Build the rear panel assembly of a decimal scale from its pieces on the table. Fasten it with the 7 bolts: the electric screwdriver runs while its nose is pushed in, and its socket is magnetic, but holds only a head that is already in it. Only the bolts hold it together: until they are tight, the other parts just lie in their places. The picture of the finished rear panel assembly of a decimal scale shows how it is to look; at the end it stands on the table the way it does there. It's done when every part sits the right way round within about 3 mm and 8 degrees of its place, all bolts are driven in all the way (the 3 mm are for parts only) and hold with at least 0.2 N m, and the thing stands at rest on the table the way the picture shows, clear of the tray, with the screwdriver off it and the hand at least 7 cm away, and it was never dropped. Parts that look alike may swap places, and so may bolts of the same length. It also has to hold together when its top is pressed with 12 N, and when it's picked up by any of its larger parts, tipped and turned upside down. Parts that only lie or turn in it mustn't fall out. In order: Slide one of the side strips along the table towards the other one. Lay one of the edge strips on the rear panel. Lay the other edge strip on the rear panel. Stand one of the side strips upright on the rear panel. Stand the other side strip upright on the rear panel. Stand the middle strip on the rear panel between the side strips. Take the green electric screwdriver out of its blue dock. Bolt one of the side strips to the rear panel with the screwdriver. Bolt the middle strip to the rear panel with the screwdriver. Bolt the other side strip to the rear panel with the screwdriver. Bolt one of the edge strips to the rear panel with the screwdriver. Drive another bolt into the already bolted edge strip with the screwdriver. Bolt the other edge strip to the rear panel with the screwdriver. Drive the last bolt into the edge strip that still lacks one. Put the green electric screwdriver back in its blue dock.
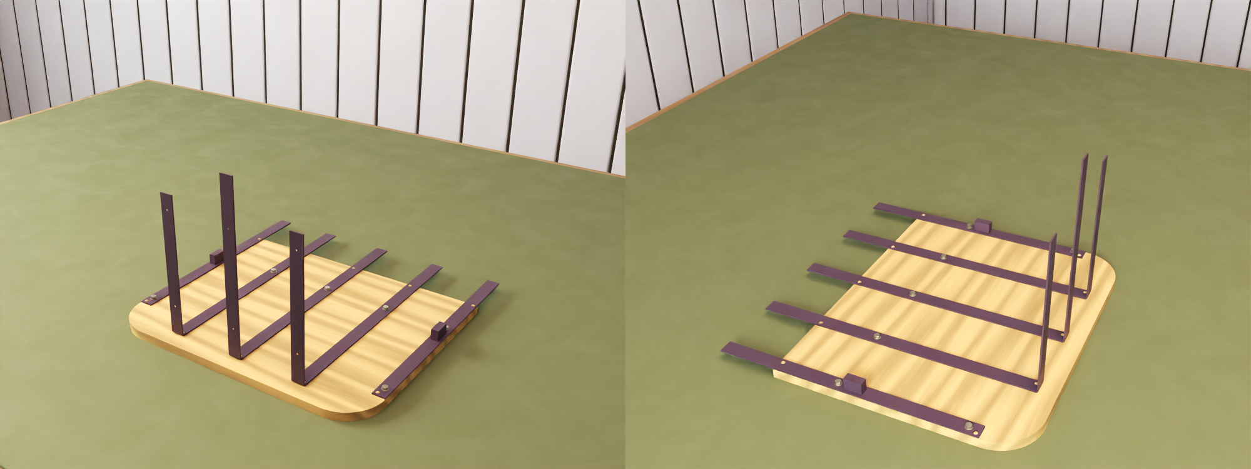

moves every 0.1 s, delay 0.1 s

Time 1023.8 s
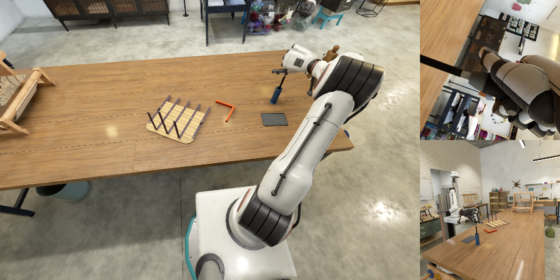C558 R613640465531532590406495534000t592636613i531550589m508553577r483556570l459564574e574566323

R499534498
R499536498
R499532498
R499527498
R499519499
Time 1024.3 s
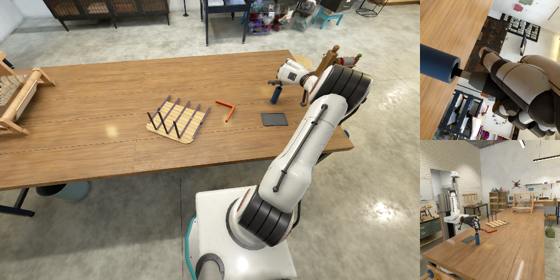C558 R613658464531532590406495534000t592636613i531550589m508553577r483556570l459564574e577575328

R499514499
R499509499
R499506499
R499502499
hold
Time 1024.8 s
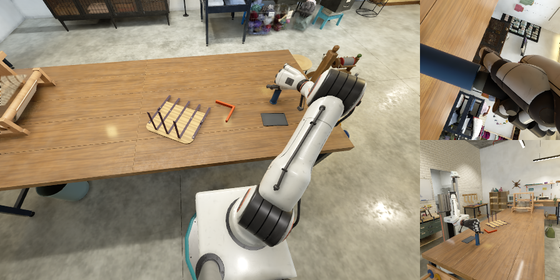C558 R613664464531532590406495534000t592636613i531550589m508553577r483556570l459564574e578578329

R500499499
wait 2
Ri500500497m500501498
Ri499501505m500500508r500499507l500498505
Ri499517535m500509541r501502538l500502528
R500499499i501546551m499541570r500530568l498520547
R499499500501500500500i502557546m499558563r498554566l496537545
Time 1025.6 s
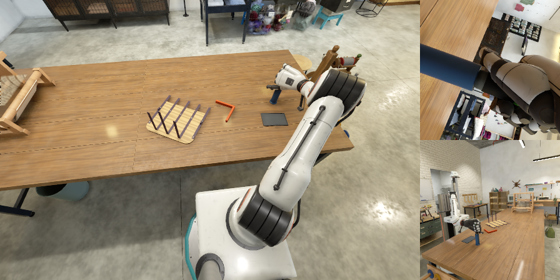C558 R614664465530532590406495534000t592636613i531567625m507562622r484558612l459565604e579578329

Ri502542523m499555536r497552538l496532525
Ri501518508m500526511r498524511l498515506
Rt499500501i500509502m500513503r499510502l499504501
R499499499i500506501
R497499498l500501501
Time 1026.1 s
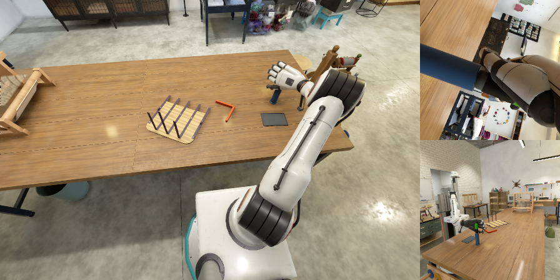C558 R613664464530532590406495534000t591636613i532613649m507618658r481610650l455597629e578578329

R495498498
R492494497
R490488495t501500500
R491477495
R493466496
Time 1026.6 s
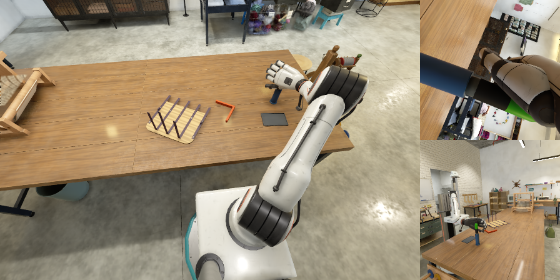C558 R610659463531531590406495534000t592636614i533614649m507619658r481611650l455598630e576573327

R496457498
R498452499
R499450500
R499447499
R499456498
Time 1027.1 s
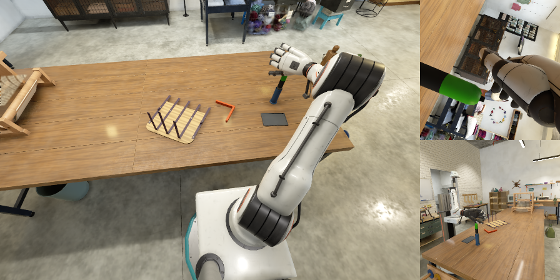C558 R609634463531532590406495534000t592636614i533614649m507619658r481611650l455598630e570561320

R500466499
R500481500
hold
R499498499
hold
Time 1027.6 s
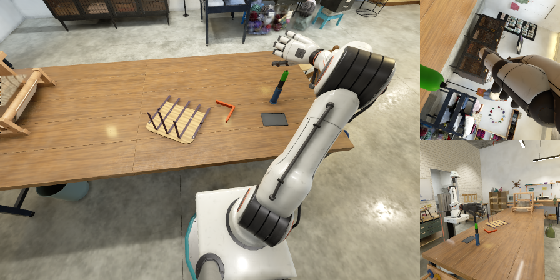C558 R609625463531532590406495534000t592636614i533614649m507619658r481611650l455598630e569558317

hold
hold
hold
hold
hold
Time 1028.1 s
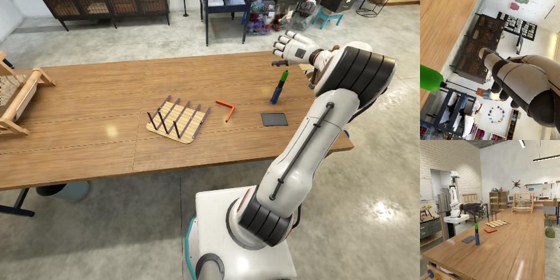C558 R609625463531532590406495534000t592636614i533614649m507619658r481611650l455598630e569558317

hold
hold
hold
hold
hold
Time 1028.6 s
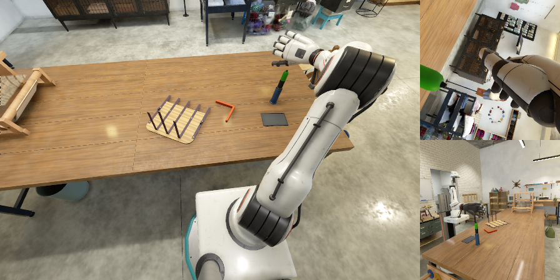C558 R609625463531532590406495534000t592636614i533614649m507619658r481611650l455598630e569558317

done
